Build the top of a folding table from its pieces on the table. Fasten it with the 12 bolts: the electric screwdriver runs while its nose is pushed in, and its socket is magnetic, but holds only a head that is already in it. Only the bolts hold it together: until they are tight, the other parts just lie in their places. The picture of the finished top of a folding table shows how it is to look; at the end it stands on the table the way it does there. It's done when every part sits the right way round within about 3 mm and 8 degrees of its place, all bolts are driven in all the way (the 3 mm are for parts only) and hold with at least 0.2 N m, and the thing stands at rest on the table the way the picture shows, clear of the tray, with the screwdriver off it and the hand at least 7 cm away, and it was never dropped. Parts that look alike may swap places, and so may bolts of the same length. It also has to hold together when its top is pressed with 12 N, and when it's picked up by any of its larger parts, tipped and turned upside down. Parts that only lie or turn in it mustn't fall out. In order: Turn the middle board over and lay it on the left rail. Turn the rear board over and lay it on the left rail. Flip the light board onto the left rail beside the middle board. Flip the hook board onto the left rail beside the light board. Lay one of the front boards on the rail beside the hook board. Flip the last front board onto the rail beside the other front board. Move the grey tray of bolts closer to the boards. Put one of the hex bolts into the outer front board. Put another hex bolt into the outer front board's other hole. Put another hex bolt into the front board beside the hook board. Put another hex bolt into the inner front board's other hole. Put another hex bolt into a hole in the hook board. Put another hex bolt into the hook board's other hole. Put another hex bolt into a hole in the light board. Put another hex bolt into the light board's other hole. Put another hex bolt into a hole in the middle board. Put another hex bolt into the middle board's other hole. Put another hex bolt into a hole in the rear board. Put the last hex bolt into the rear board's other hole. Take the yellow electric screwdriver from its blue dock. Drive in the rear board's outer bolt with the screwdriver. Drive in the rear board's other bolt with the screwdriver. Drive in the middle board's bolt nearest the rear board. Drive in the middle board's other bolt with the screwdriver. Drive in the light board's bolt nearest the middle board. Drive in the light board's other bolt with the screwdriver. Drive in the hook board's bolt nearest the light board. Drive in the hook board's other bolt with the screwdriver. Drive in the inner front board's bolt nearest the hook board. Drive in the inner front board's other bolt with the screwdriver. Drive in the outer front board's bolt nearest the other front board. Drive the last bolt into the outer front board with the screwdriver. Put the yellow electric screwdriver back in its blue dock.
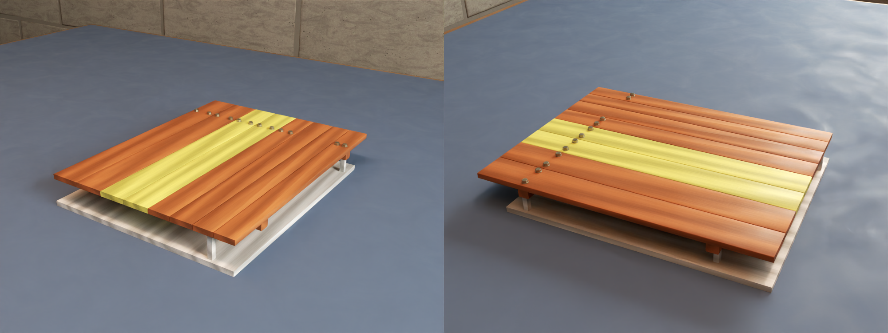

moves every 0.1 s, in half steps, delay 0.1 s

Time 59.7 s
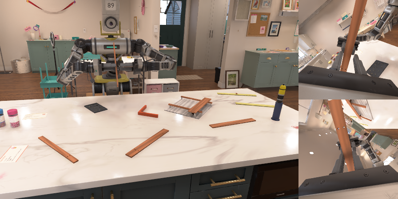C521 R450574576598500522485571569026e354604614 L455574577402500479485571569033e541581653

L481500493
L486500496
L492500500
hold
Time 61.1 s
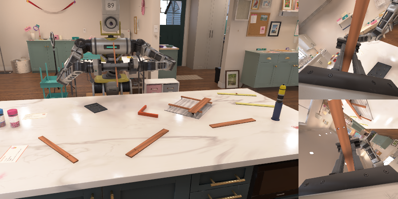C521 R450574576598500522485571569026e354604614 L450574575402500478485571569027e539581650

L497500500500500500490
L497500500500500500490
hold
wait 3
R503500500500500500514
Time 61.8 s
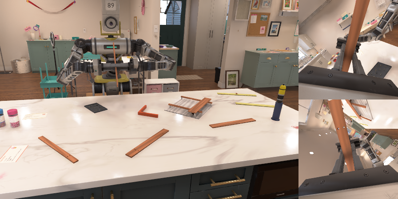C521 R450574576598500522485571569026e354604614 L450574575402500478485571569026e539581650

R503500500500500500513
R503500503500500500517 L499500501
R496500501 L505500503
R489500497 L512502505
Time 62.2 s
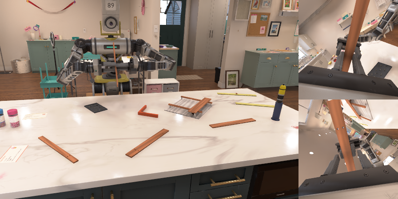C521 R450574576598500522485571569057e354604614 L450574576402500478485571569026e539581650

R476500494 L525498504
R466500493 L531500507
R469500493 L529500509
R478502496 L522500507
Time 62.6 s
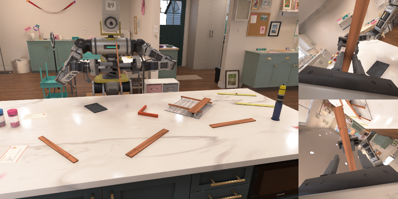C521 R444574574598500521485571569057e351604615 L455574577402500478485571569026e540581653

R487500498e498504504 L513500502
hold
hold
hold
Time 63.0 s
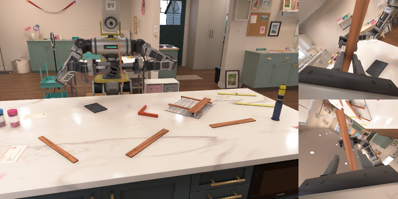C521 R442574574598500522485571569057e350604616 L457574577402500478485571569026e542581654

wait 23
R497502500 L503500500
R492506500497500505500 L513504502504500496500
R480512499491500511500 L527510506512500492500
R463522501483498520500 L546518510521500487500
R446534503476498530500 L566530513529498482500
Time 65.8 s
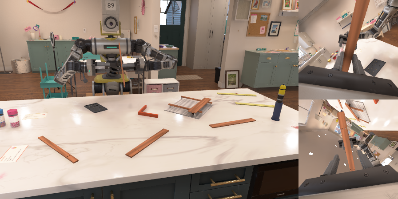C521 R439576574597506522481573566057e346602615 L461576578403505478487567573026e544577657

R429544502470496538500 L583536517538494477500
R418548501466492544500 L594542518543492473500
R409550501464490546500 L600544518543492470500
R408550499465488548500 L601544520543490470500
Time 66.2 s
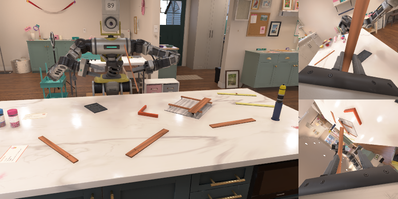C521 R426584574592534520460577550057e336595616 L477583581406525478493549587026e549571662

R409548501468484548500 L602544521541486471500
R411548499468482548500 L602544521541482471500
R411550499470480548500 L601542520540480470500
R406552501472480549500e471474513 L601540517537478469500
